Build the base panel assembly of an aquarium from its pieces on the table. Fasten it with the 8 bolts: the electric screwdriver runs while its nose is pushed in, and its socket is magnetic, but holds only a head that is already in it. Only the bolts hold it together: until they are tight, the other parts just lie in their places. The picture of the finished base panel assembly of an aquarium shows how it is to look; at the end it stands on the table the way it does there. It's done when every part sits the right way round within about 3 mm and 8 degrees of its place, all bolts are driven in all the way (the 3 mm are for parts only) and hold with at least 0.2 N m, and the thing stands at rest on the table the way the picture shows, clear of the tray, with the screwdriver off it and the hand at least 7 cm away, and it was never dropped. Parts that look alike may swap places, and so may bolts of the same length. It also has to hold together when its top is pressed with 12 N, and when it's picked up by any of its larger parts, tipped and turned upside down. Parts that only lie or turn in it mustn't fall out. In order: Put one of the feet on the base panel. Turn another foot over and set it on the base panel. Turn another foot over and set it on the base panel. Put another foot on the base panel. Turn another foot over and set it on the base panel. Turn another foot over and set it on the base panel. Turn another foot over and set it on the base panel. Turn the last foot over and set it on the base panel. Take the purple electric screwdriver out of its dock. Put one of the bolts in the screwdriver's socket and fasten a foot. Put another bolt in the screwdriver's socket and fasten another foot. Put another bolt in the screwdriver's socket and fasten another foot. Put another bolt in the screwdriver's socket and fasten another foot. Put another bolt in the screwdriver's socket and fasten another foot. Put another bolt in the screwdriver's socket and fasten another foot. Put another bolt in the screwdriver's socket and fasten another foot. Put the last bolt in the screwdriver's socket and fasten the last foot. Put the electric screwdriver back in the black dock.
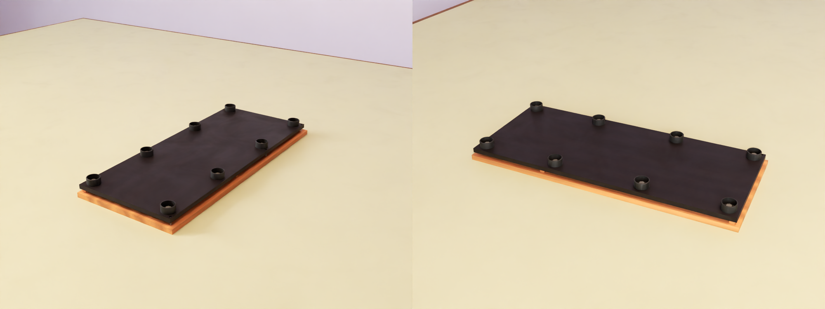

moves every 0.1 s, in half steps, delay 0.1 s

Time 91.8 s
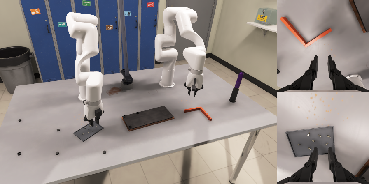C533 R435691463491599508575501566028e423567540 L593676523501600499404501528026e562564611

R406500446496510498500
R401500445495510499500
R402500446496510498500e522518455
R402500446496510498500
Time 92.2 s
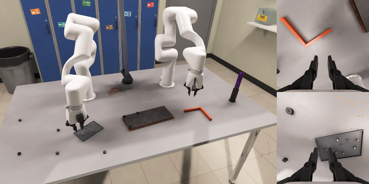C533 R414691452494600506580502560028e426569533 L593676523501600499404501528026e562564611

R403500445496510498500
R401500449496510498500
R401500445496510498500
R401500445496510498500
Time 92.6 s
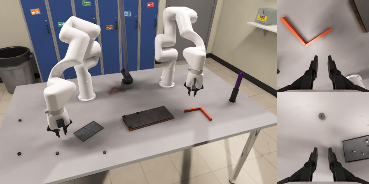C533 R394691441496600504584501554028e428573521 L593676523501600499404501528026e562564611

R405500444496508498500e484536433
R401498445496510498500
R403498445496510498500
R401498445496510498500
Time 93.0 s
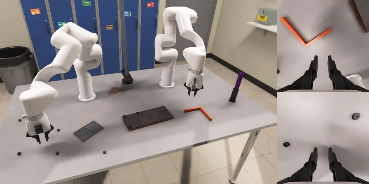C533 R373692430498600503588500548028e425581507 L593676523501600499404501528026e562564611

R403502448495510496500
R416510456496508498500e458546448
R440520468498506497500
R467526475499502498500
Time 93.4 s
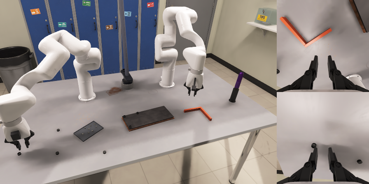C533 R353692419500600501591500542028e415590495 L593676523501600499404501528026e562564611

R476524491
R495512496
hold
R500500500
